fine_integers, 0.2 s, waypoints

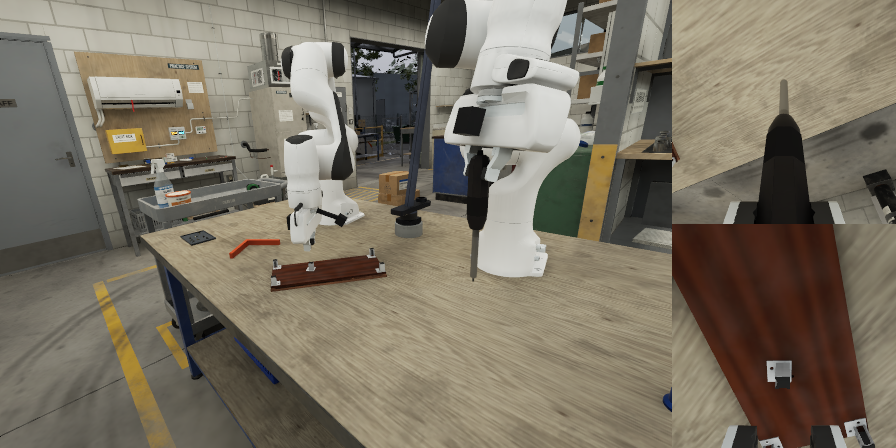R 444 -8 857, 0 0 -100, 78 63 0, 30. L 448 454 1086, 21 -12 -97, 50 87 1, 28. Camera 923 667 1168, -62 -72 -30, -74 67 -7
44429,-814,85717,13583,28320,-76,3000,44806,45381,108566,7489,28041,-831,2827

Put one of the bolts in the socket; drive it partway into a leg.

44505,-829,85334,13575,28309,9,3000,44810,45390,108645,7485,28037,-836,4
